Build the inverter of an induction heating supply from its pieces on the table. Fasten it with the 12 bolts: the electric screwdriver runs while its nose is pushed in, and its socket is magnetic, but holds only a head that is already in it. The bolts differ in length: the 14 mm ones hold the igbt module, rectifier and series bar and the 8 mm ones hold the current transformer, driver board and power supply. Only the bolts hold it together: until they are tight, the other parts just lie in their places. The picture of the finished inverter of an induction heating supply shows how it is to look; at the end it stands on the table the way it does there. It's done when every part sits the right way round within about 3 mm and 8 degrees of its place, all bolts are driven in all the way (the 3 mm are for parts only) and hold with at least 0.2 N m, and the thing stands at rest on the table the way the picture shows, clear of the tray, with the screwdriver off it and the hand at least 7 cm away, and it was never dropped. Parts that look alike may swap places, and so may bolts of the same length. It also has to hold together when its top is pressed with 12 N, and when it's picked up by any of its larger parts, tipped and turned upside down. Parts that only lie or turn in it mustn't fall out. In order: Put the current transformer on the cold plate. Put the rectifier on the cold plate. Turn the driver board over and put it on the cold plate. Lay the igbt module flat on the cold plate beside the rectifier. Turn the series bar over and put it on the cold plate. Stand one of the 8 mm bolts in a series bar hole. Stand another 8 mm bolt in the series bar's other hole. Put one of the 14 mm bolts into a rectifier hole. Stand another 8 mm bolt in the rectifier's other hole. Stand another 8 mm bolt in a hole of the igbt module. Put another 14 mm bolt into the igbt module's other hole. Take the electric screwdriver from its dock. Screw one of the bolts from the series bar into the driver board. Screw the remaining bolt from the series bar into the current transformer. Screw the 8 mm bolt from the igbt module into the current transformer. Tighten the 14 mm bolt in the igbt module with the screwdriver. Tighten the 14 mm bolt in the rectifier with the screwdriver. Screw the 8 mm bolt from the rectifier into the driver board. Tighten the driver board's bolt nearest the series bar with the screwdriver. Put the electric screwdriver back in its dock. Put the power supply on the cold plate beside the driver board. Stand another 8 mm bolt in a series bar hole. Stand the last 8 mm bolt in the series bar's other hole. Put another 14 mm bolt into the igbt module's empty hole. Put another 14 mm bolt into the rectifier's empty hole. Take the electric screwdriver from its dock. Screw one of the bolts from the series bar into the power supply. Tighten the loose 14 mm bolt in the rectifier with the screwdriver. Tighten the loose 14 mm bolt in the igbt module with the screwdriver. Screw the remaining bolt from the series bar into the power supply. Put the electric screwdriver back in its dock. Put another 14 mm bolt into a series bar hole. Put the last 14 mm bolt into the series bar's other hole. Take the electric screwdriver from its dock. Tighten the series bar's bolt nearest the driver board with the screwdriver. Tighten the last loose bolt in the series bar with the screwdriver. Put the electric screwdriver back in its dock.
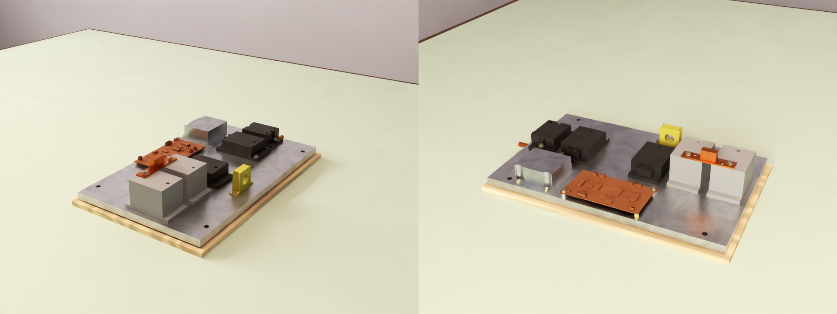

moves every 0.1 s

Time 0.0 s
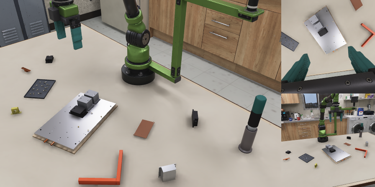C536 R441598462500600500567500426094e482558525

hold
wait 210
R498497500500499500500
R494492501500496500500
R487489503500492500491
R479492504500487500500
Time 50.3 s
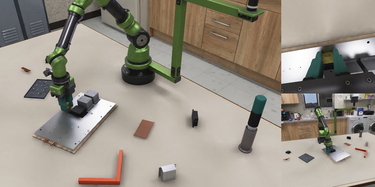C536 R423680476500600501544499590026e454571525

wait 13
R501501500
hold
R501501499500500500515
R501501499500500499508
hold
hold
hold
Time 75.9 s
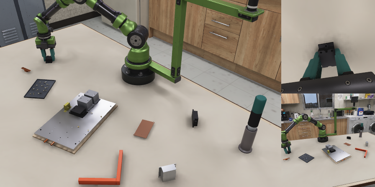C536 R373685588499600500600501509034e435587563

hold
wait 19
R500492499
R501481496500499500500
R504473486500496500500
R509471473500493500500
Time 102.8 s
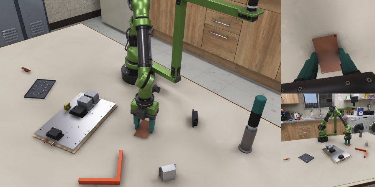C536 R503685449500600500593500464050e499569500

hold
hold
hold
hold
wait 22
R499497501500501500500
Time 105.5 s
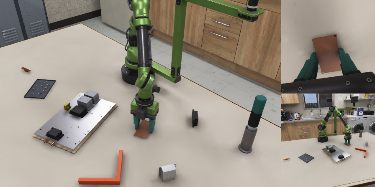C536 R503685449500600500593500464050e499569500

R498490501500503500500
R496486499500508500500
R493487497500513500500
R490491496500517500500
R488494496500518500500
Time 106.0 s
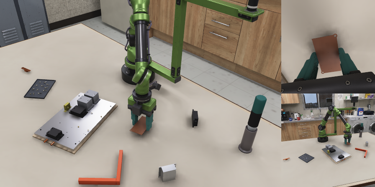C536 R501680449500600500587500451050e499567503

R487495495500518501500
R485496495500518501500
R485498495500519500500
R484499495500519500500
R483499495500518500500
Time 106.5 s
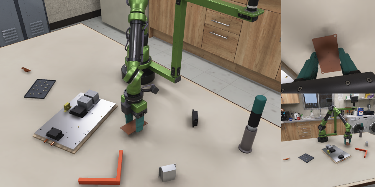C536 R492678446499600500563500422050e498568502

R484500495500518500500
R485501495500519500500
R486501495500519501500
R487502496500518501500e504504494
R489503497500517500500
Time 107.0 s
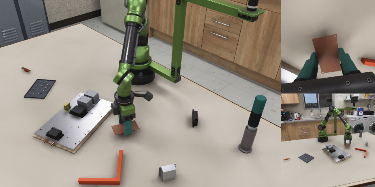C536 R484679443499600501532501405050e498570500

R492506497500514500500
R495510498500510500500
R497511499500506500500
R499510500
R500507500
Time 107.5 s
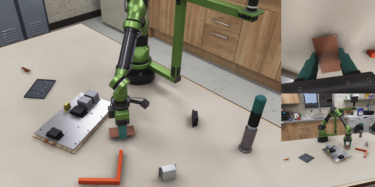C536 R482683443499600501516501401050e498572496

hold
hold
R500500500
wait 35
R500501500
R500503500
R500504500
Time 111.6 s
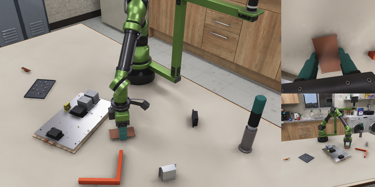C536 R482685443499600501516501401050e498573496

R500503500
R500502500
hold
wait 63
R500501500500500501515
R500501500500500501507
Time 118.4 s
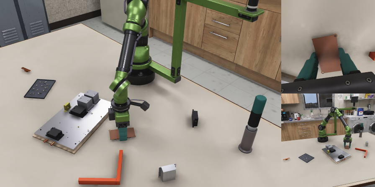C536 R482685443499600500516501401050e498573495

R500501500500500500500
hold
R500500500
R500492500
R499482500501500498500
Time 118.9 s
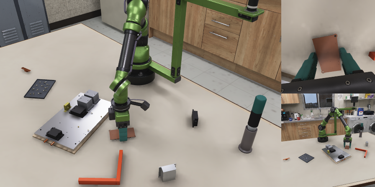C536 R482684443499600500516501401057e498573496

R498479499501500492500
R496483499502500486504
R494487499503500483500
R492490499503500482506
R491493499503500482500
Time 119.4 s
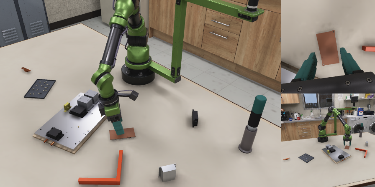C536 R479676442523597505516501401063e488572497

R491495499503500482500
R491496499502500482500
R491497499502500481504
R490498498503500481500
R490499498503500482500
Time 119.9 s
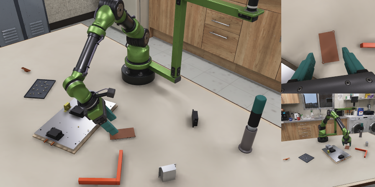C536 R474674441554583509517500401067e472581493

R491500499503500482500
R492502499503500482500
R494504499502500483500
R496506499502500484500
R499510500502500489500
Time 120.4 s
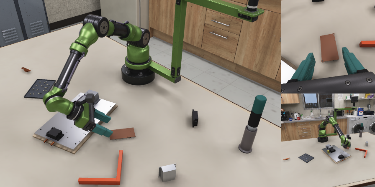C536 R471675441578561513517500401067e458596489

R502514501501500495500
R503510501
hold
hold
hold
hold
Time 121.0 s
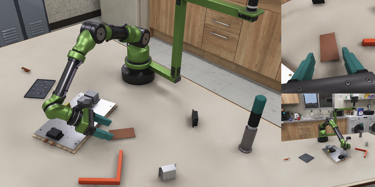C536 R471679441581558514517500401067e457600488

hold
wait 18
R501503500
R503508500
R504510500
R503508500
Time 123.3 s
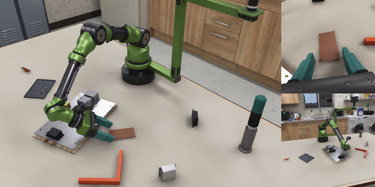C536 R472682441580558514517500401067e457601487

R502505500
hold
R500501500
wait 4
R500500500500500500480
hold
hold
hold
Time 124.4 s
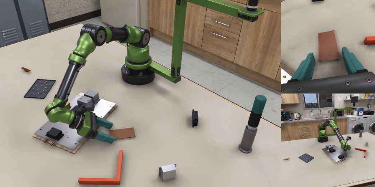C536 R473683441581558514517500401063e457602487

hold
hold
hold
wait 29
R500493500
R500482501500500501500
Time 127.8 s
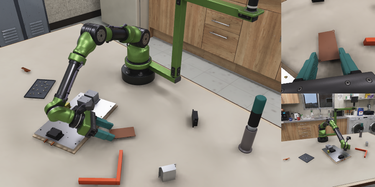C536 R473681441580558514517500401052e457601487

R500475501499500505500
R501474500498500511500
R502478500497500516500
R502483500497500518500
R503487500497499518500
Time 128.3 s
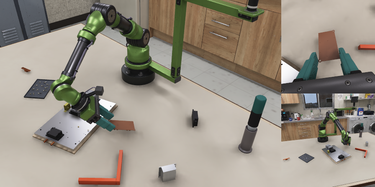C536 R473669441564576510517499401052e466585493

R503489501497499518500
R502491501497500518500
R503492501496500518500
R503493501497500519500
R503493501497500519500
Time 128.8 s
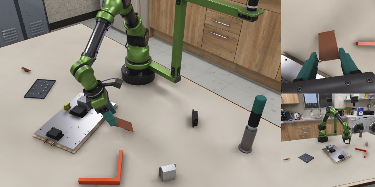C536 R475664442534594505517499402052e481572500

R504494500497499518500
R504495501497499518500
R503495501497500519500
R504495501497500519500
R504496501497500518500
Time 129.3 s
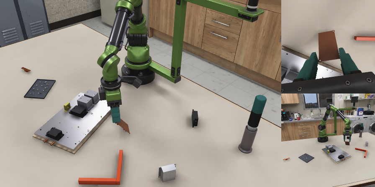C536 R477662442500600499518499402052e493565507

R504497501497500518500
R504497501496500518500
R504497500496500518500e515496508
R504498500497500518500
R504499500497500518500e512500502
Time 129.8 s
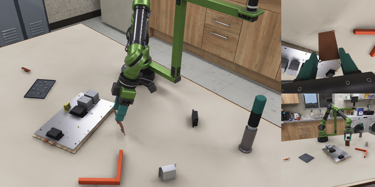C536 R479660442468594493519499402052e503563511

R504500501497500519500
R504499501497500519500
R504500501497500518500
R503501501496500518500
R503501501496500518500
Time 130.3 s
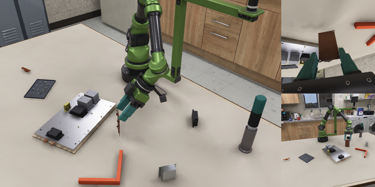C536 R481660443438577487520499402052e507564509

R502501500496500519500
R502502500497500519500
R502503500497500518500
R502504500497500518500
R503506500497500518500
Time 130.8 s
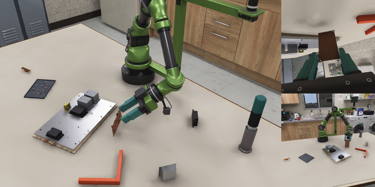C536 R482662443416551483520500402052e511571500

R503508500497499517500
R502511500497499514500e504523478
R501512500498500509500e501520481
R500512500499500504500
R500509500e498508493
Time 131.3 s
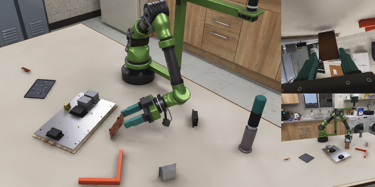C536 R483668443408534480521500402052e514582490

hold
hold
hold
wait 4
R501502501500500498508
R504505501501500494500e487498499
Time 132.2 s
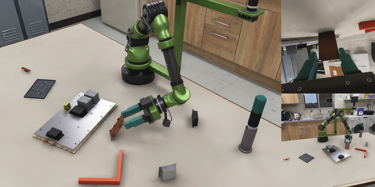C536 R484669443409537480521499402052e513582489

R506506501502500490500
R507507501503500486500
R508507502504500483500
R509507502504500482500
R509507501504500482500
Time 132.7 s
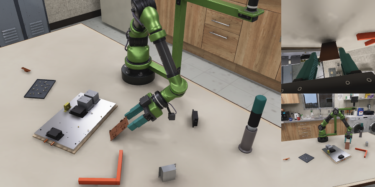C536 R488672444423561483521500402053e503577491

R508508501504500481500
R508508502504500481500
R508508502504500481500
R507509501504500482500
R506509501504500482500
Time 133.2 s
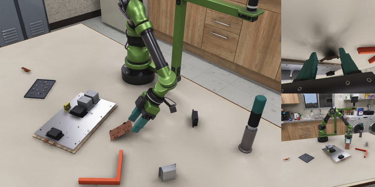C536 R492677445448585489521500402053e491573496

R506509501504500481500
R505509501503500481500
R505509501503500481500
R504509501504500482500
R503509501504500482500
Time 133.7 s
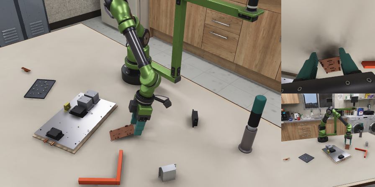C536 R495682445480598495521500402053e478574498

R503509501504500483500
R502508500503500486500
R501507500502500490500
R500506500501500493500
hold
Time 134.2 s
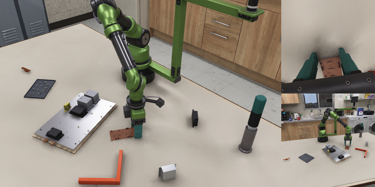C536 R495685446499600500521500402052e467578499

hold
hold
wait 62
R500500500500500500515
R500500500500500500510
hold
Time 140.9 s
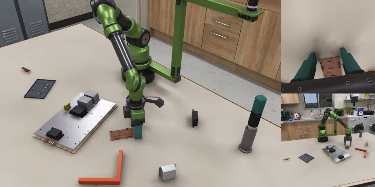C536 R495685446500600499521500402066e466579499

hold
R500496500
R500488500
R495481499
R482479496
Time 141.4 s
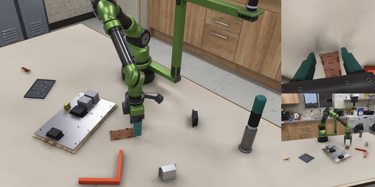C536 R494680445500600499521499402062e467576501

R471484494e488498511
R469496494501500500506
R474507495
R486513498
R496512499
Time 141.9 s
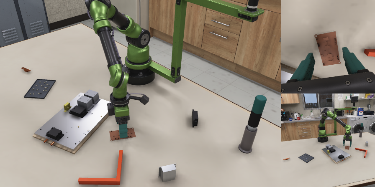C536 R482680443500600500521500402068e461578503

R500507500500500500496
hold
hold
R500500500499500501507
hold
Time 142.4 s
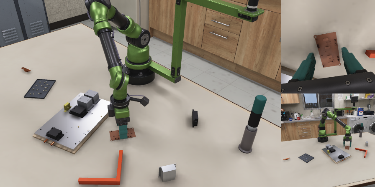C536 R482682443499600500521500402065e461578503

R500500500500500500500
hold
hold
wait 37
R500503500
R501508499500499500500
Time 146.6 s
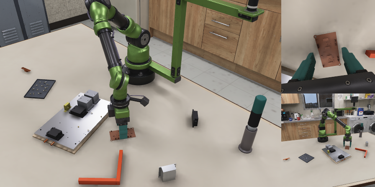C536 R482682443500600500520500402065e461579502

R501511499
R501510499
R500507500
hold
R500502500
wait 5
R500502500500500500495
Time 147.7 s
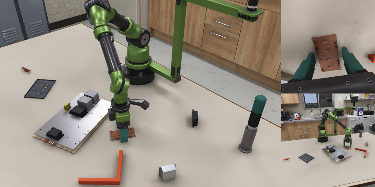C536 R482685442500600500521500402065e461581500

hold
R500502501500500500495
R500502501500500500495
hold
R500502500500500500495
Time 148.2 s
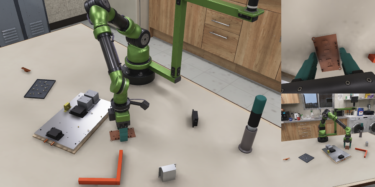C536 R482685442500600500521500402056e461581500

hold
R500502500500500500495
hold
R500502500500500500495
hold
R500502500500500500504
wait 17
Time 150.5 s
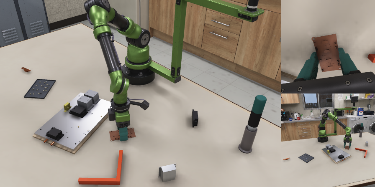C536 R482685442500600500521500402050e461581500

hold
hold
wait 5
R500498501500501500500
R499491501500504500500
R497485501500507500500
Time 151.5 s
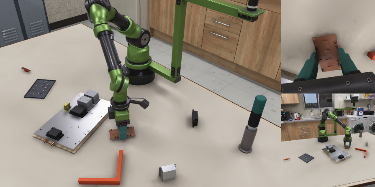C536 R482683443500600500518500402050e461580501

R495485501500512500500e500493509
R494489502500516500500
R493492503500518500500
R493494503500518500500
R493495503500518500500
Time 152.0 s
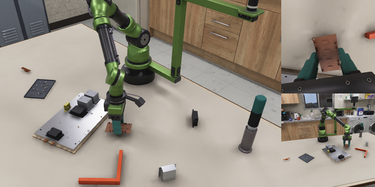C536 R479678444500600500491500400050e462576505

R492495503500518501500
R491495503500518500500
R490496504500518500500
R490497504500518500500e499497505
R490497504500518500500
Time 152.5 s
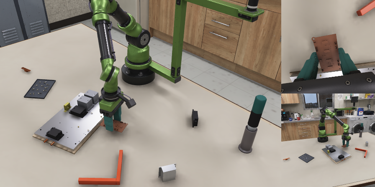C536 R473676446500600500455500411050e463573508

R490497504501518500500
R490497504501518500500
R489497505500518500500
R488497505500518500500
R488498505500518500500
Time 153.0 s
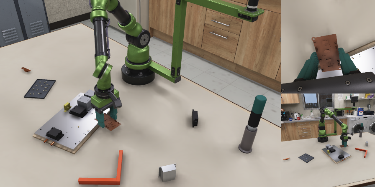C536 R467674448500600500428500431050e464571511

R489498505500518501500
R489499505500518501500
R489499504500518500500e498499504
R488499504500518500500
R489499504500518500500
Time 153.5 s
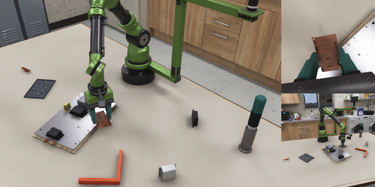C536 R461674451499600500409500459050e464570513

R489499505500518500500
R489499505500518500500
R490500504500518500500
R490500504500518500500
R491500504500518500500
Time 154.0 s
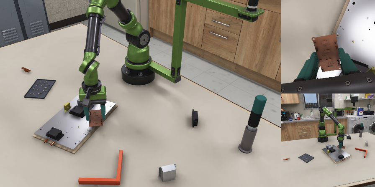C536 R456673453500600500400500492050e465569514

R491501503500518500500
R492501503500518500500
R492501504500518500500
R493502504501518500500
R494503503501517500500e506499496
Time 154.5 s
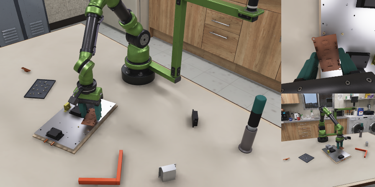C536 R451674455500600501403500526050e465568514

R494503502500517500500e510498494
R495504502500514500500e512499492
R496508501500510500500e511501490
R497509500500506501500
R499509500500503501500e505502492
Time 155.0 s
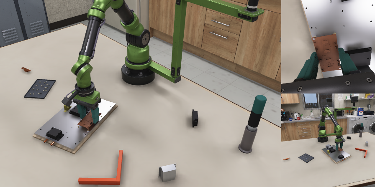C536 R449678456500600501411500545050e470568510

R500507501
hold
R500501500
hold
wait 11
R500502500e502501497
